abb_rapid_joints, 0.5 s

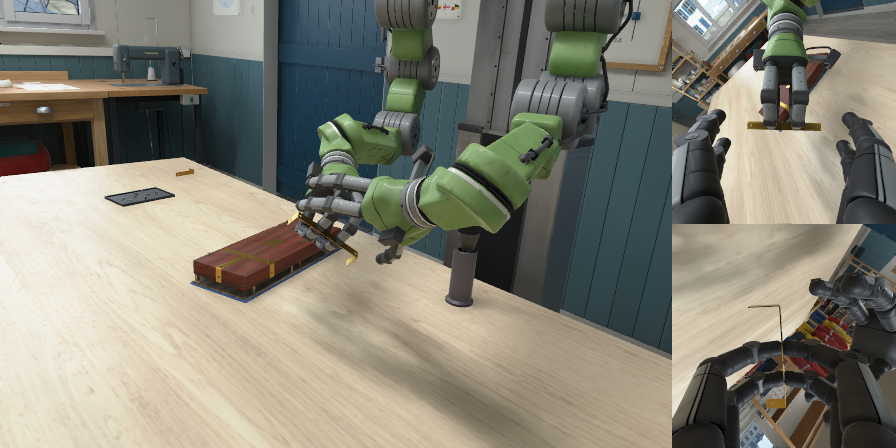R joints -25 -34 56 80 41 -49 -58, 518 96 142, 63 65 -42, -23 68 70, 0, tips 18 -7 130, 18 5 130, -18 6 130, -18 -6 130. L joints 19 0 76 11 120 -146 5, 507 130 177, -9 -90 -42, -74 34 -58, 126, tips 19 73 147, 18 -74 147, -18 -73 146, -18 73 147. Torso joints 679. Base. Camera 1007 680 423, -62 -72 -32, -77 64 5
T_ROB_R: MoveAbsJ [-25.2,-34.3,55.7,80.4,41.2,-48.7,-57.6], vmax, fine, tool0;
T_ROB_R: g_MoveTo 0.0;
T_ROB_R: Set_thumb [18.4,-7.5,129.9];
T_ROB_R: Set_index [18.4,5.2,130.2];
T_ROB_R: Set_middle [-18.4,5.9,129.7];
T_ROB_R: Set_ring [-18.4,-6.4,130.1];
T_ROB_L: MoveAbsJ [19.3,-0.2,76.4,11.5,120.0,-145.7,5.1], vmax, fine, tool0;
T_ROB_L: g_MoveTo 126.1;
T_ROB_L: Set_thumb [18.7,73.0,146.5];
T_ROB_L: Set_index [18.4,-73.5,146.6];
T_ROB_L: Set_middle [-18.4,-73.0,146.5];
T_ROB_L: Set_ring [-18.4,73.5,146.6];
Set_torso [678.6];
Set_base [0.0,0.0,0.0];

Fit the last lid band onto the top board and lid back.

T_ROB_R: MoveAbsJ [-25.2,-34.5,56.3,80.8,41.0,-49.5,-56.8], vmax, fine, tool0;
T_ROB_R: g_MoveTo 0.2;
T_ROB_R: Set_thumb [18.3,-5.1,128.4];
T_ROB_R: Set_index [18.4,1.1,128.0];
T_ROB_R: Set_middle [-18.4,0.1,126.0];
T_ROB_R: Set_ring [-18.4,-1.3,127.8];
T_ROB_L: MoveAbsJ [16.6,-5.5,76.7,17.1,117.7,-140.2,2.3], vmax, fine, tool0;
T_ROB_L: g_MoveTo 107.7;
T_ROB_L: Set_thumb [18.7,63.5,149.3];
T_ROB_L: Set_index [18.4,-60.0,150.2];
T_ROB_L: Set_middle [-18.4,-60.4,150.6];
T_ROB_L: Set_ring [-18.4,60.0,150.2];
Set_torso [673.7];
Set_base [-0.1,0.1,0.0];
